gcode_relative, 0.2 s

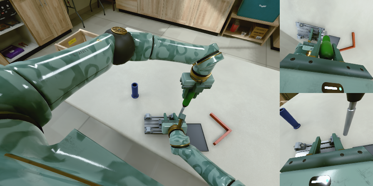R 488 78 61, 76 44 -47, 50 -86 0, 39. L 525 31 229, 1 0 -100, 50 -86 0, 36. Base. Camera 99 38 718, 53 31 -79, 50 -87 0

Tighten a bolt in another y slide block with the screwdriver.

T2 G91 G1 X0.0 Y0.0 Z0.0 A0.0 B0.0 C0.0 S26.0
